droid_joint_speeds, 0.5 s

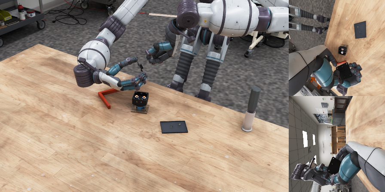R joints 71 19 -45 58 141 -80 32, 759 40 1030, -65 62 45, 50 79 -37, 65, tips 22 16 153, 30 101 155, 6 102 154. L joints 105 49 -83 108 101 -63 -149, 721 63 1059, 59 -63 -50, 69 7 72, 6, tips 24 -39 134, 26 -77 136, 8 -54 93. Torso joints 480. Base. Camera 1772 676 1699, -71 -42 -56, -52 85 3

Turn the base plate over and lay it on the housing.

[0.00, 0.00, 0.00, 0.00, 0.00, 0.00, 0.00, 0.58, 0.000, 0.000, 0.000, 0.000, 0.000, 0.000, 0.000, 0.000, 0.000, -0.03, -0.08, -0.04, -0.12, -0.02, 0.04, -0.05, 0.95, 0.000, 0.000, 0.000, 0.000, 0.000, 0.000, 0.000, 0.000, 0.000, 0.001, 0.000, 0.000, 0.000]
